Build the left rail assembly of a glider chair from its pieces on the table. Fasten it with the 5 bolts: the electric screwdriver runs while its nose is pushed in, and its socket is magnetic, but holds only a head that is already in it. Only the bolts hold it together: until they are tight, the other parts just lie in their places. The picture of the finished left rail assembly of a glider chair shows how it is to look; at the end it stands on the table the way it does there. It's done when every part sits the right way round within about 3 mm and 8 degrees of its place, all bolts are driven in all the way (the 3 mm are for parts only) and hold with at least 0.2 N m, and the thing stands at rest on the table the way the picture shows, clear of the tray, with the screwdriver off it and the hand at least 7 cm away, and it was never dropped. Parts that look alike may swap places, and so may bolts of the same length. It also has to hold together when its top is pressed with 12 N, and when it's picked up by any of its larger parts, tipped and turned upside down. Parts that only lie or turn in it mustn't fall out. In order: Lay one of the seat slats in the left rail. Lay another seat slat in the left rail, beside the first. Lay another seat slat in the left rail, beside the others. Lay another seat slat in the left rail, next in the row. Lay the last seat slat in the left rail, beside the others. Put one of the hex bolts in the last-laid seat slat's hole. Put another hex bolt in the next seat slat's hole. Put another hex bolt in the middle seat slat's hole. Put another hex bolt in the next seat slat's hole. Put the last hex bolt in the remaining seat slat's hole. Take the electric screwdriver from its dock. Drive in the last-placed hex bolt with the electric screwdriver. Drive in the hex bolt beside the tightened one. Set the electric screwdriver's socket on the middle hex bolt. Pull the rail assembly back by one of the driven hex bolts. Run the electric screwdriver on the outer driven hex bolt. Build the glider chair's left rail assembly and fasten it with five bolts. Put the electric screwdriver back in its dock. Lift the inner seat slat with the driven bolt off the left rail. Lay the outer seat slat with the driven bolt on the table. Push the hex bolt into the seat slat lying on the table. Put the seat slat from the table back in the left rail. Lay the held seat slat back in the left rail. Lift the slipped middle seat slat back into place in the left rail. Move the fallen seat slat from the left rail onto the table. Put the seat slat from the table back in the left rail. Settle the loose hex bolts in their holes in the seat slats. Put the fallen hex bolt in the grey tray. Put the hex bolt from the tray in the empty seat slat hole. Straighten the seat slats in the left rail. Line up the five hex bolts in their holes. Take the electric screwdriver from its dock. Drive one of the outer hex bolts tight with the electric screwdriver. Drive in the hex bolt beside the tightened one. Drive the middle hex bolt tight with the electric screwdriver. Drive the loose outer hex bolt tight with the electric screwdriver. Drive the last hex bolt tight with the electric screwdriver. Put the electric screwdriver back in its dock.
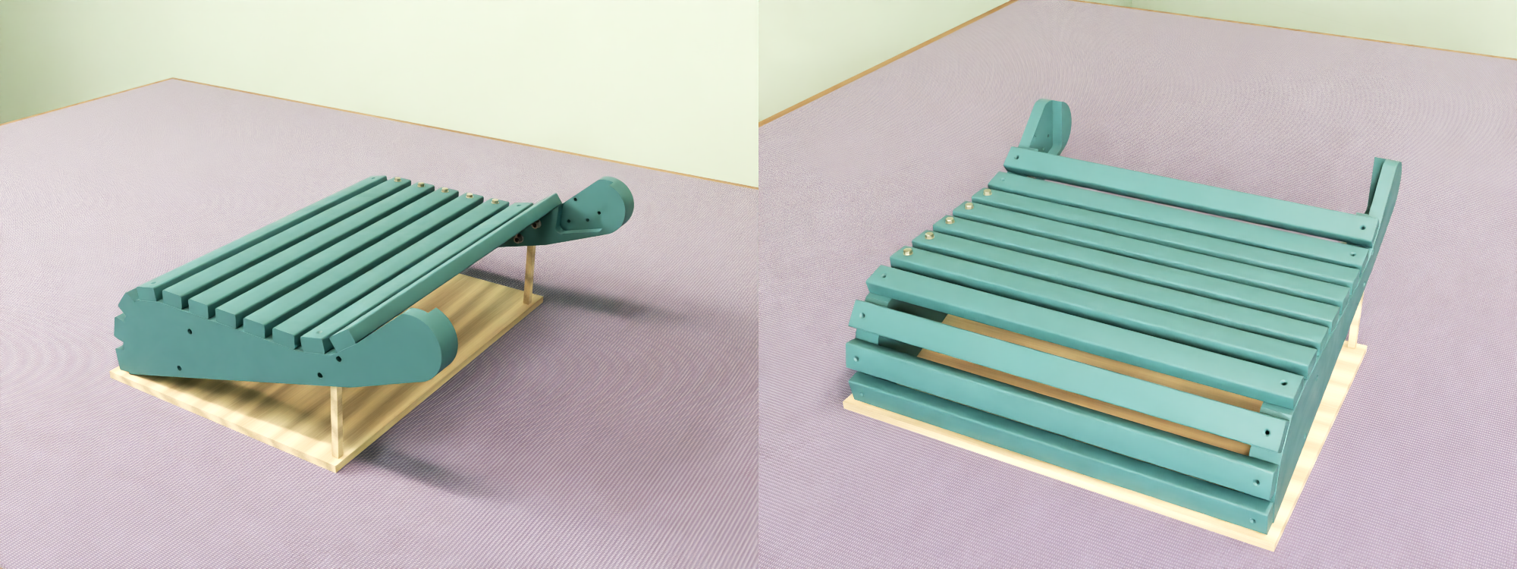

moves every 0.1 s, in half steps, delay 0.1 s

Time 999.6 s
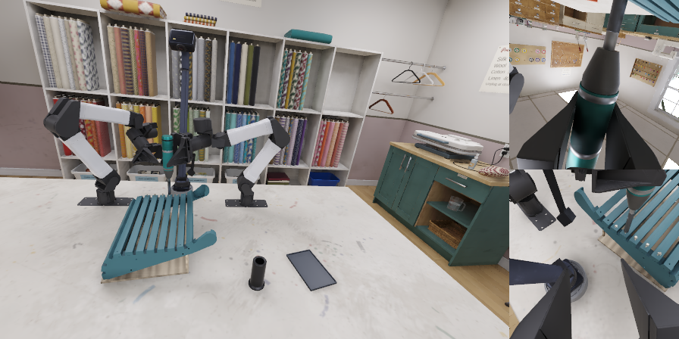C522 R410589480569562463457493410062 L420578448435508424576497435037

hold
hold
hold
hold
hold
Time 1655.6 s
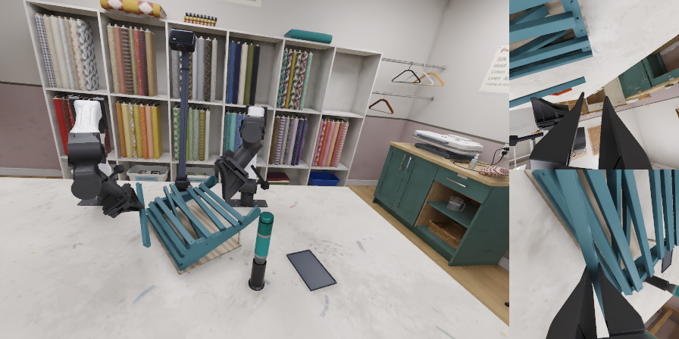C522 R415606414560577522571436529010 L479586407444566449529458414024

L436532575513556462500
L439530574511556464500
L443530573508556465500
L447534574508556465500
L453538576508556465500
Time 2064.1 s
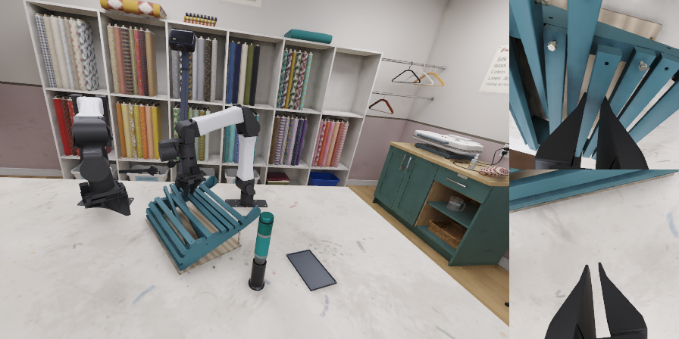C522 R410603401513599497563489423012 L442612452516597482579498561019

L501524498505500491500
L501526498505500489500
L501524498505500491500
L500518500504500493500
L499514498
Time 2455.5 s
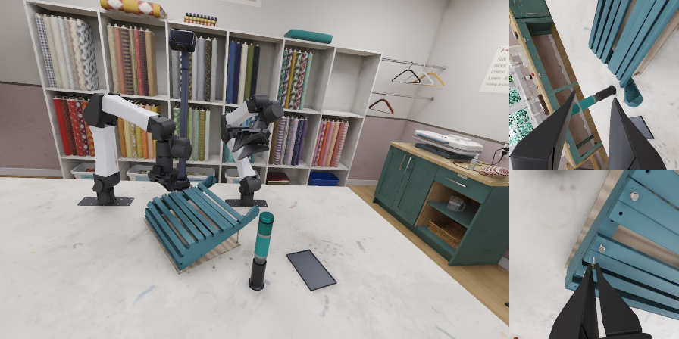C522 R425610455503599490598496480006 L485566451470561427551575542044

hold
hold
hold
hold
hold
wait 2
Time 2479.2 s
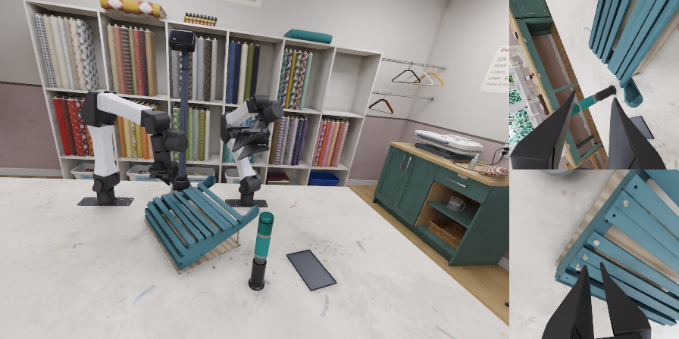C522 R426603455514599501599486495016 L485566451469561427551575542044

R514522517529492508500
R509524511520494510500
R507520506514496508500
hold
hold
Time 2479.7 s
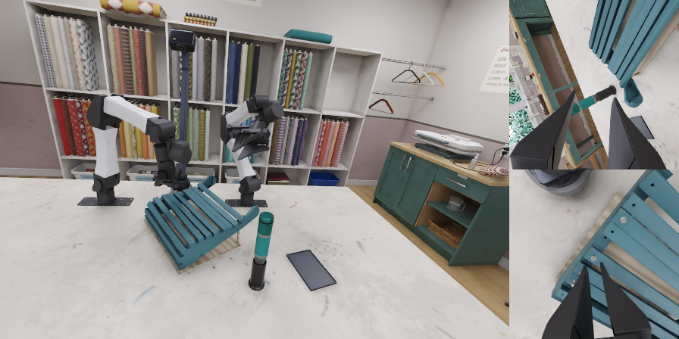C522 R428607458509598516600491497016 L485566451469561427551575542044

hold
R504498499
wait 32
R504498501
R503498505504498499500
R502496507505498497500
hold
hold
hold
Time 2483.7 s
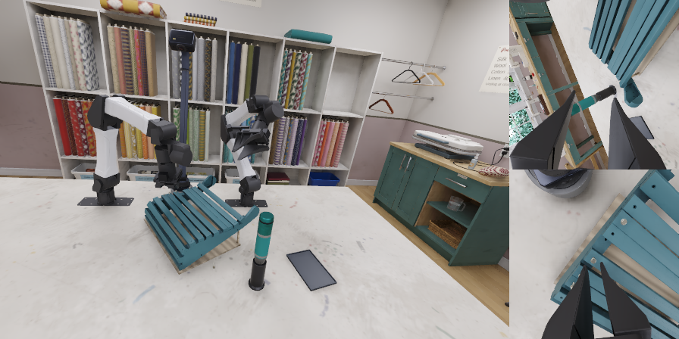C522 R429607458509598518600492497016 L485566451469561427551575542044

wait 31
R501502502502498501500
R502512501503500505500
R502520499504500507500
R502526499503500509500
R502532499505500512500
R502530499505500512500
R502526499
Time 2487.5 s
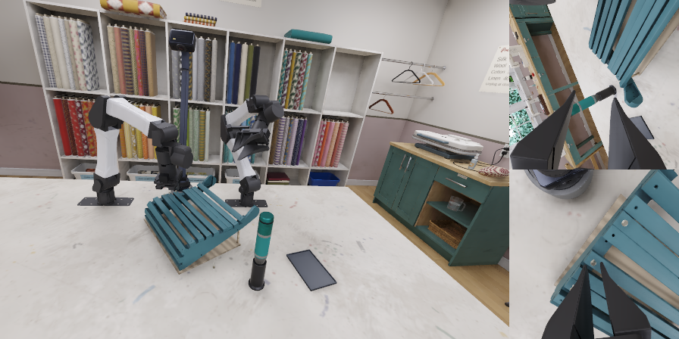C522 R429609458507598519600494497016 L485566451469561427551575542044

hold
hold
hold
R502508499501500502484
hold
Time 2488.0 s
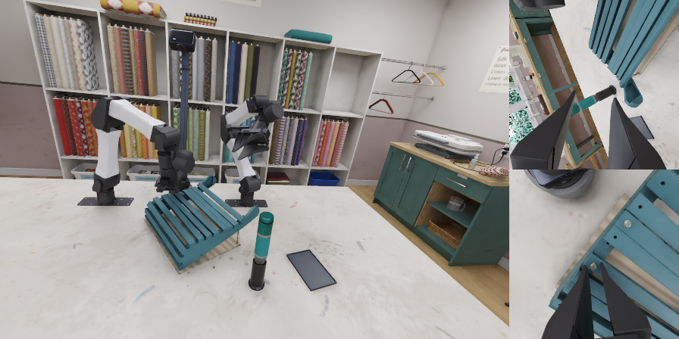C522 R429611458504598520600497497016 L485566451469561427551575542044

hold
hold
hold
hold
hold
hold
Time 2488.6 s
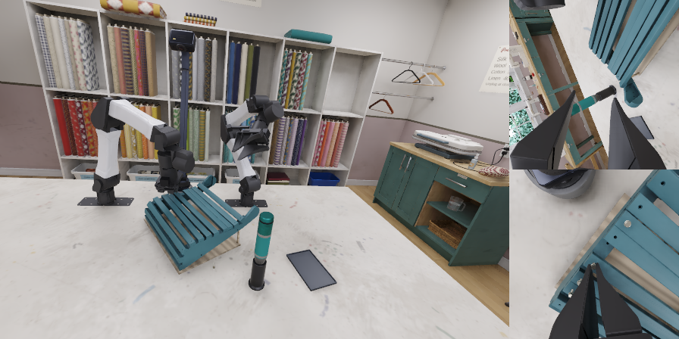C522 R429611458504598520600497497006 L485566451469561427551575542044

hold
hold
hold
hold
hold
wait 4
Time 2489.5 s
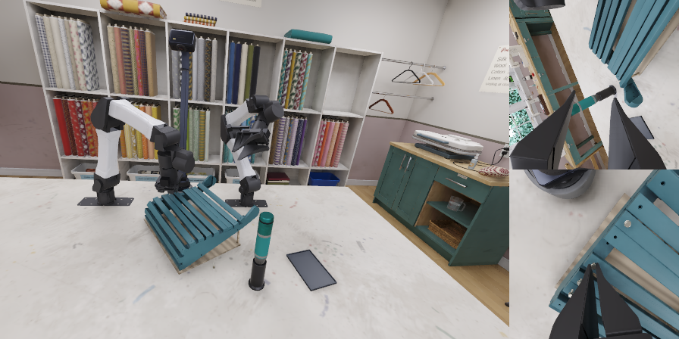C522 R429611458504598520600497497006 L485566451469561427551575542044

hold
hold
hold
hold
hold
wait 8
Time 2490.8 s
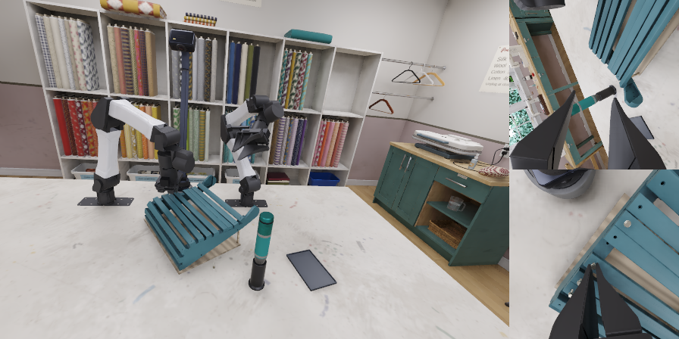C522 R429611458504598520600497497006 L485566451469561427551575542044

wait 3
R502502499500500500500
R501490498499500496500
R501484498498500493500
R501480498
hold
hold
R502482499498500493500
hold
hold
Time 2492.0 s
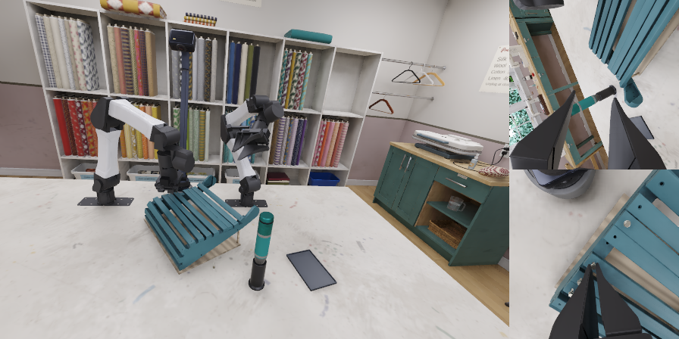C522 R429611458504598520600496497006 L485566451469561427551575542044

hold
hold
hold
hold
hold
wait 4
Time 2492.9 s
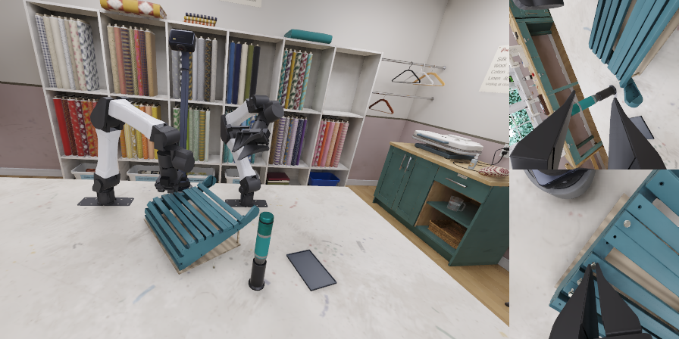C522 R429611458504598520600496497006 L485566451469561427551575542044

hold
hold
hold
hold
hold
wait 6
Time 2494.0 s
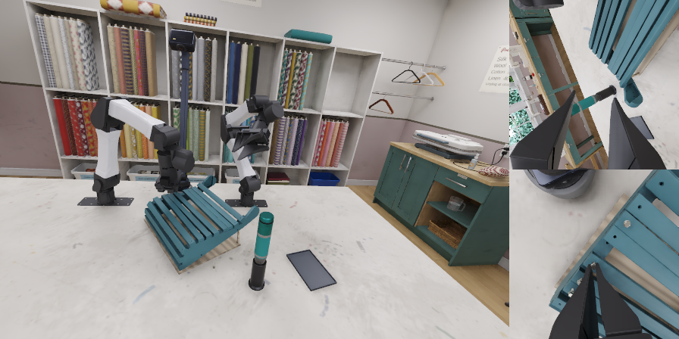C522 R429611458504598520600496497006 L485566451469561427551575542044

hold
hold
hold
hold
hold
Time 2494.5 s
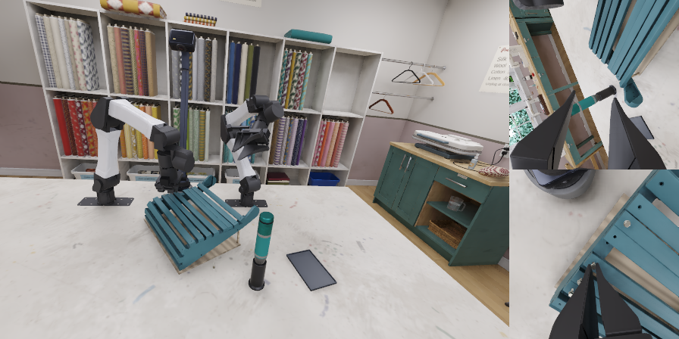C522 R429611458504598520600496497006 L485566451469561427551575542044

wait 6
R502484499
R502482499
hold
hold
hold
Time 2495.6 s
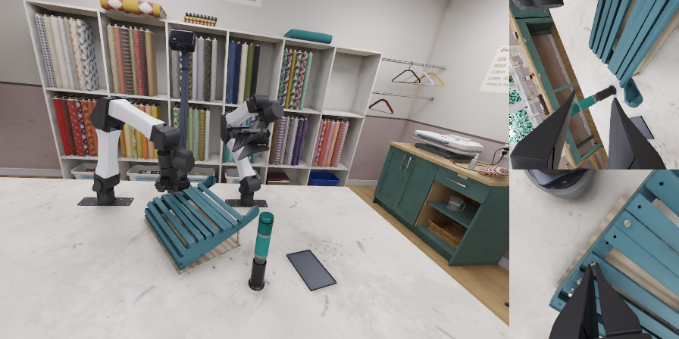C522 R429611458504598520600496497006 L485566451469561427551575542044

hold
hold
hold
hold
hold
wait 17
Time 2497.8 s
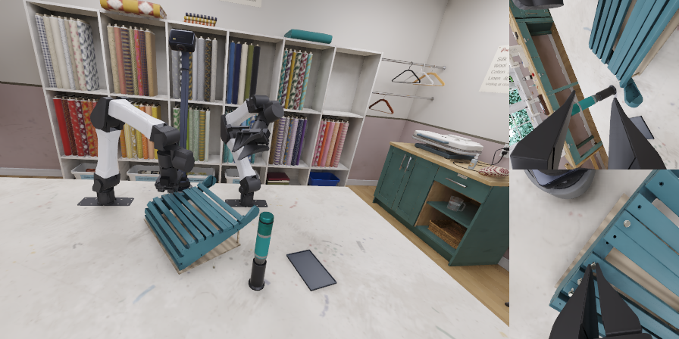C522 R429611458504598520600496497006 L485566451469561427551575542044

hold
R501484498
R499486496495496494500
R497488491491492495500
R493488488489488495500
R491488487489486495500
R490488485487484494500
R490488485487484494500
R492488485488486492500
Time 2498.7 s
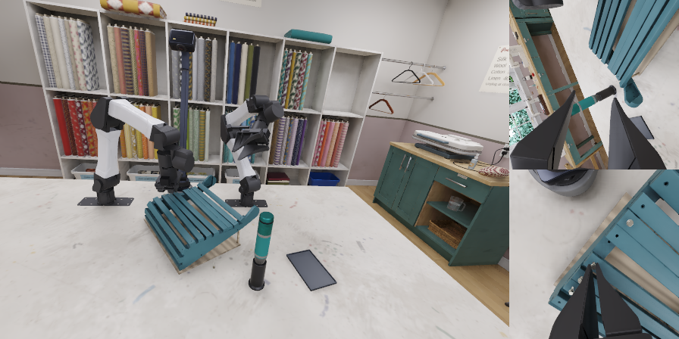C522 R428611458504598519600496501006 L485566451469561427551575542044

R493488488
hold
hold
R498490493493496496500
hold
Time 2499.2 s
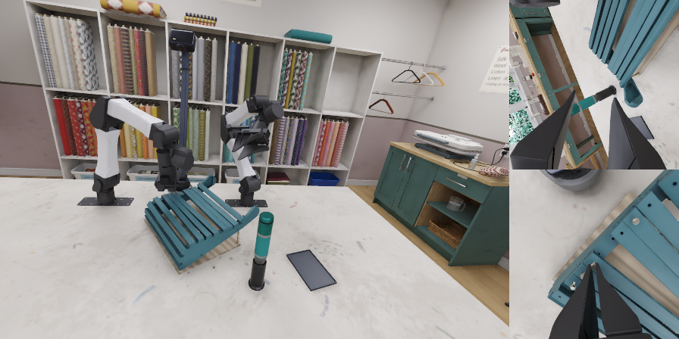C522 R427610457505599516600495506006 L485566451469561427551575542044

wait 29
R498494493494498498500
R501504496499500502500
R502512499501500504500
R502516499503500505500
R502518499502500507500
hold
R502514499503500505515
R502510499501500504506
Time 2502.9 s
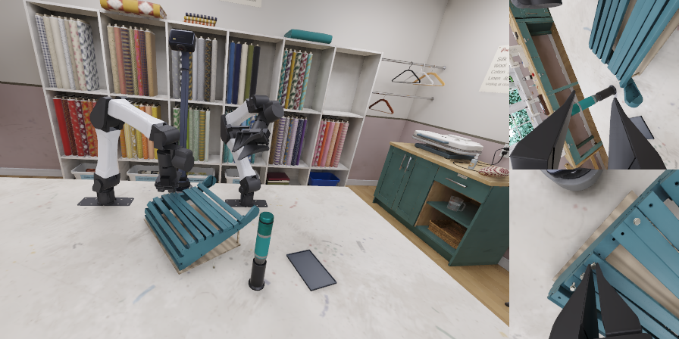C522 R427611457503598517600496506006 L485566451469561427551575542044

hold
hold
hold
hold
R502500499500500500500
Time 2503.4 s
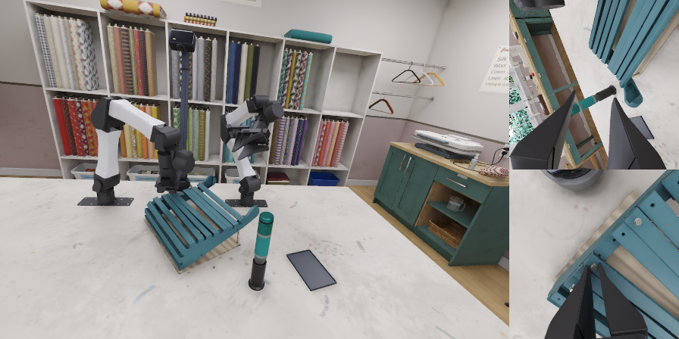C522 R427612457502598517600497506012 L485566451469561427551575542044

R502482499496500493500
R504464499494500486500
R502452499491500481500
R500440500490500476500
R498434499489500474500
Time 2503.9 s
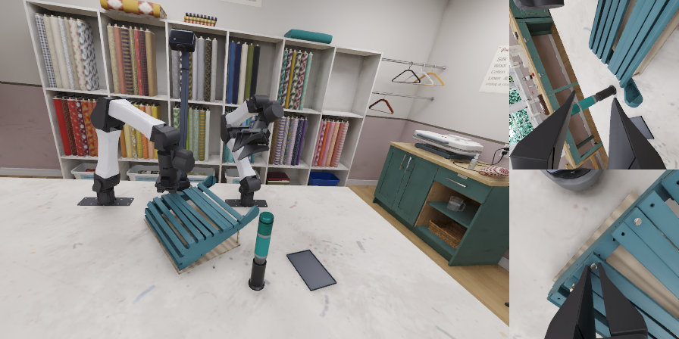C522 R427611457504598517600495506012 L485566451469561427551575542044

R496440501490500476500
hold
R498472501
hold
hold
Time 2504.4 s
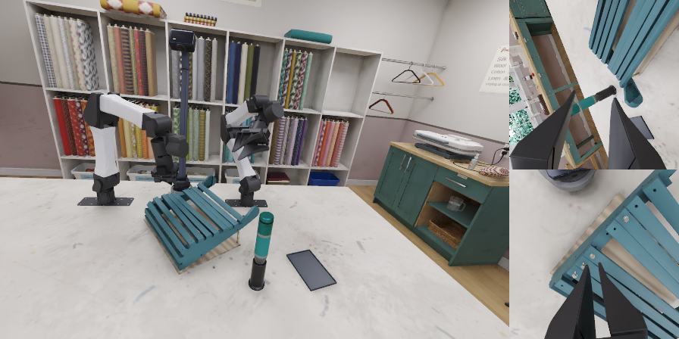C522 R427602457515598513599484506012 L485566451469561427551575542044

hold
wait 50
R500492500499500498488
R504496501496496499500
R510502501495488503500
R521506500492476506500
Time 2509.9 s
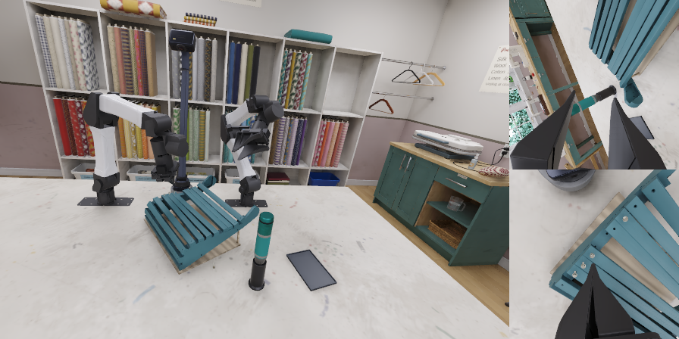C522 R427602457515598513599484506000 L485566451469561427551575542044

R532510499488462507500
R542516498485450508500
R542520498485442510500
R540522499482436511500
R540522499482434511500
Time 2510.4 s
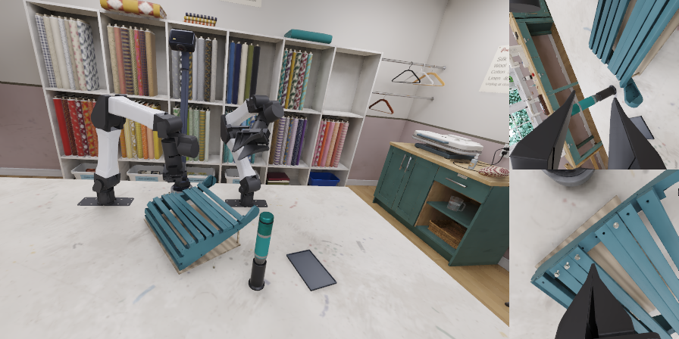C522 R433604458511599510596487525000 L485566451469561427551575542044

R538526499482432511500
R535528500483432514500
R527526500486440513500
R517524499488448513500
R507516498491462510500
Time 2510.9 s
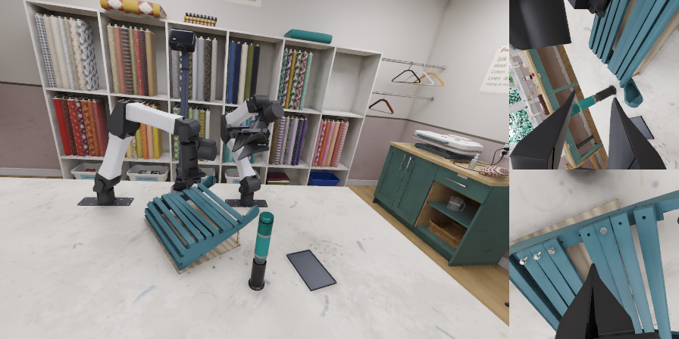C522 R441607458505600505583493555000 L485566451469561427551575542044

hold
hold
hold
hold
R501504498497494503500
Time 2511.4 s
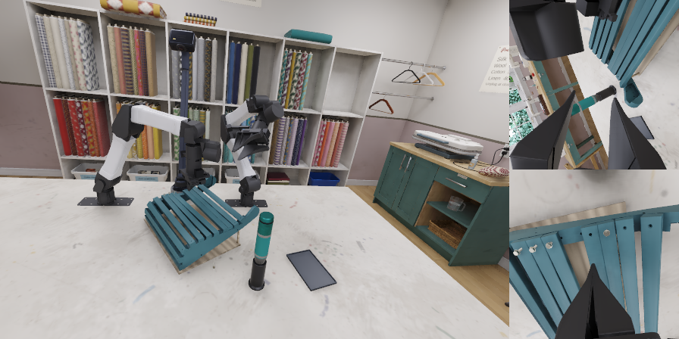C522 R441608458502600503577497564000 L485566451469561427551575542044

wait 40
R502508499
R500514500498496501500
R501516498496496499500
R501516498495496496500
R499526498496496499500
R497532495496496501500
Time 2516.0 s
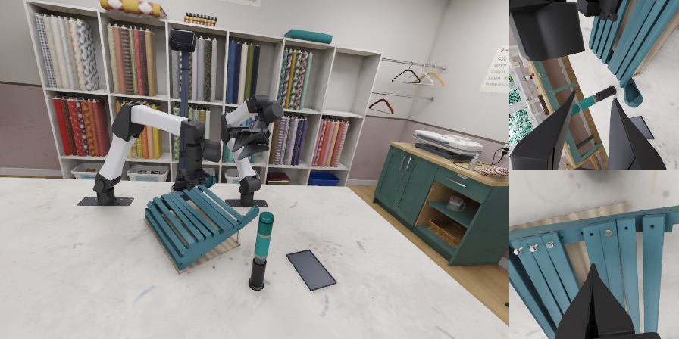C522 R441609458502600502576497565000 L485566451469561427551575542044

R496532493496498505500
R491532489495498509500
R490520485496500505500
R492504479494500500500
R490500478495500496500
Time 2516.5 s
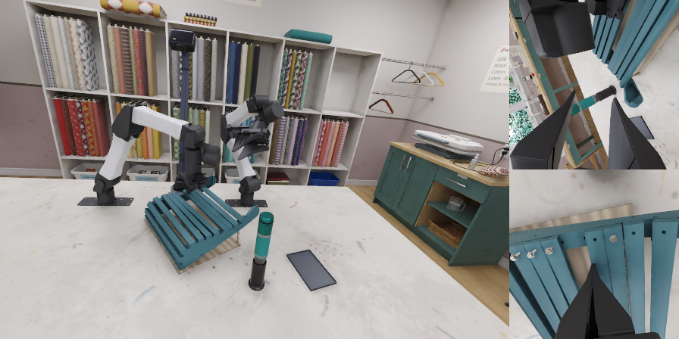C522 R440612458501600502576499565000 L485566451469561427551575542044

R486500477
R485500475
R481500473
R481502472
R481502473
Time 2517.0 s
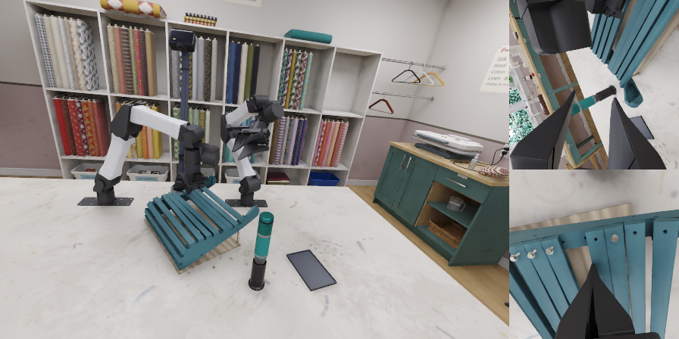C522 R440612457502600502576497565000 L485566451469561427551575542044

R489494480495500496500
R501482490498500491500
R509468498498500485500
R512456503497500480500
R512444503496500478500
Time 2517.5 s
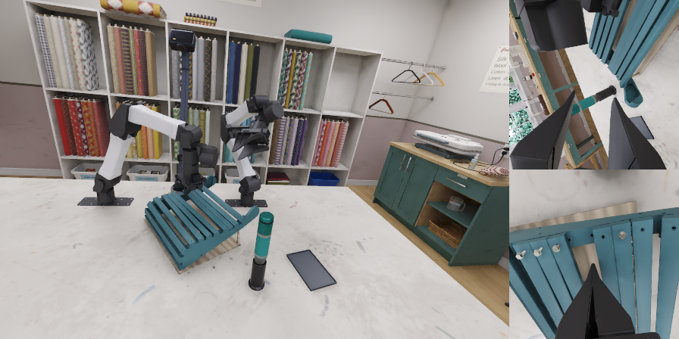C522 R439612456503600502576496564000 L485566451469561427551575542044

R509440505497500476500
R508446502
hold
hold
hold
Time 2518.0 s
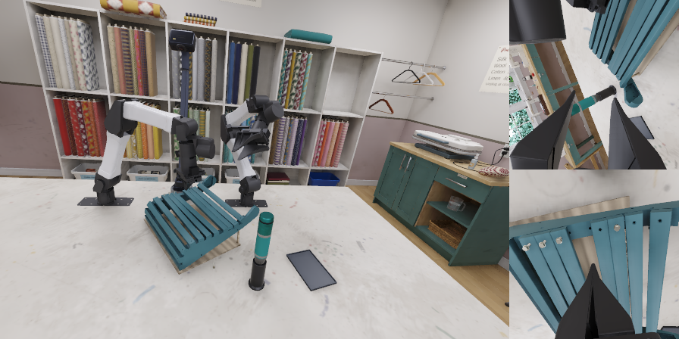C522 R439606456510599501576492565000 L485566451469561427551575542044

hold
hold
hold
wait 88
L498498499502502501476
L505494489501506496500
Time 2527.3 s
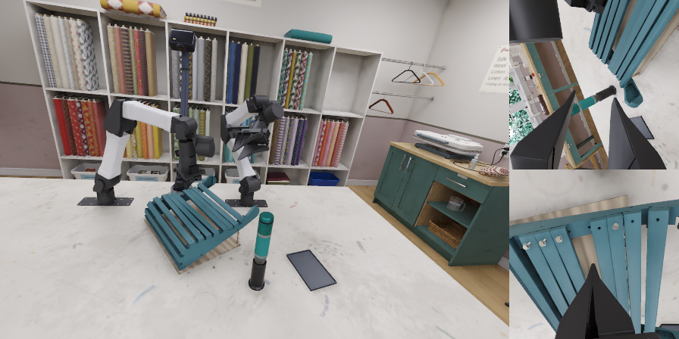C522 R439606456511599501576491565000 L485566451469561427551575542044

L512486472501512490500
L520472445503522482500
L527462414503530476500
L527462379504536472500
L523472352507538469500
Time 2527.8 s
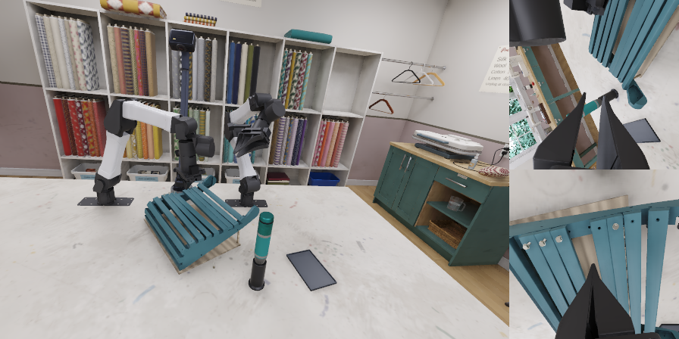C522 R439606456511599501576491565000 L485564448464564432557573539020

L513496337512538468500
L502520330513534469500
L493544331516530467500
L485566337518526468500
L477580351520522468500
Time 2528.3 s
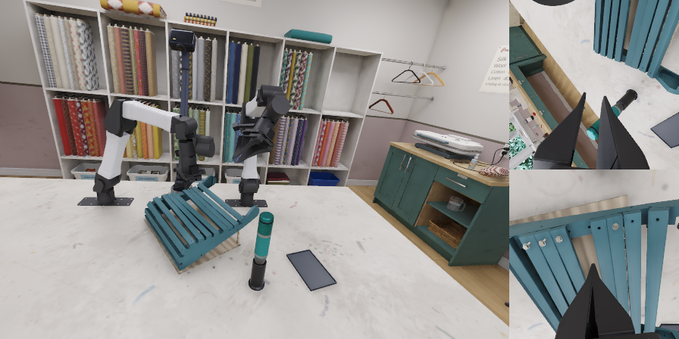C522 R439606456511599501576491565000 L485563424458574448573562530020

L470594362522518469500
L468608376524514469500
L466622388524510469500
L469634399526508468500
L474642411526504468500
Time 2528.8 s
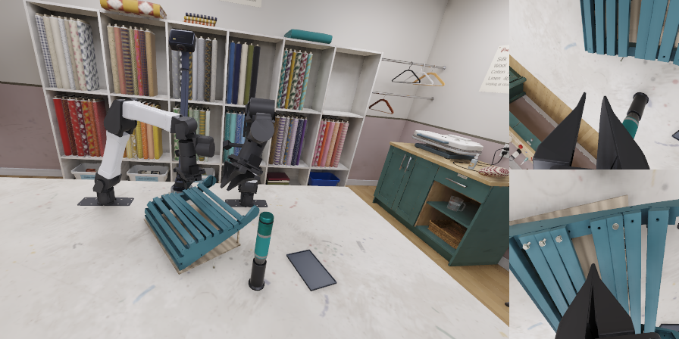C522 R439606456511599501576491565000 L479578402463586465584547528020

L479652421527502466500
L486660433527500466500
L494664450529500465500
L502664463529498465500
L507644477526498468500
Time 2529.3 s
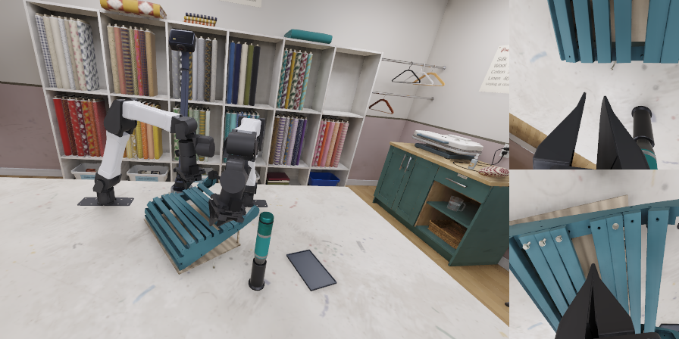C522 R439606456511599501576491565000 L475603391477596484591527531020

L510618486521498473500
L509580492
L506546493506498487500
hold
hold
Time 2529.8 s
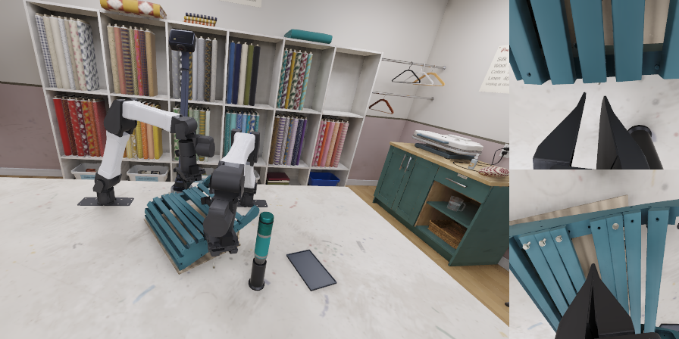C522 R439606456511599501576491565000 L476622389490599496594511533020

hold
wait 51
L499514489500498500500
L500510477497498503500
L502512463494498507500
L503516449491498508500
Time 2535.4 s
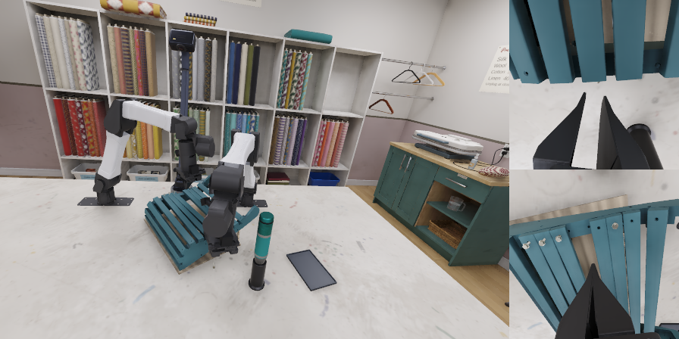C522 R440606456511599501576491565000 L476622389491599496594510533020

L500518437488500511500
L502520430488500513500
L501522434490500514500
L500522444490500512500
L497520460
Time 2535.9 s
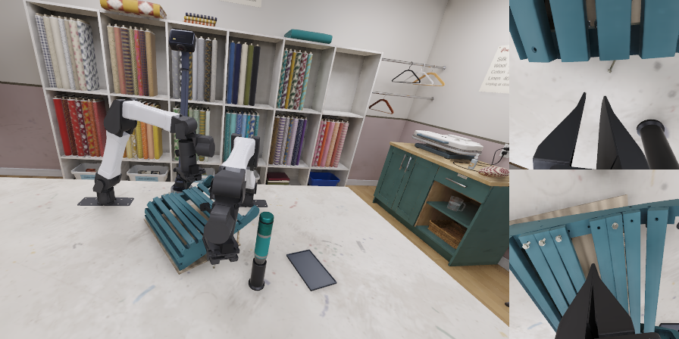C522 R440606456511599501576491565000 L476624382487599491593515534020

hold
hold
hold
hold
hold
hold
